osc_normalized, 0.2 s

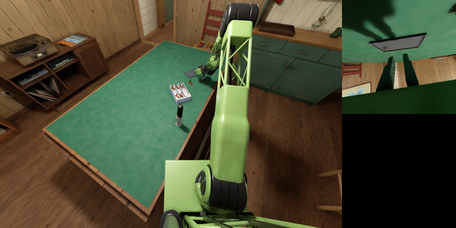R 1069 -55 55, 70 35 -62, -52 85 -11, 21. Base. Head 0 54. Camera 13 195 783, 59 0 -81, 0 -100 0

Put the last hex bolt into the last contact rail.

[0.162, -0.065, -0.068, 0.105, -0.016, -0.297, 0.60, 0.000, 0.000, 0.000, 0.000, 0.000]
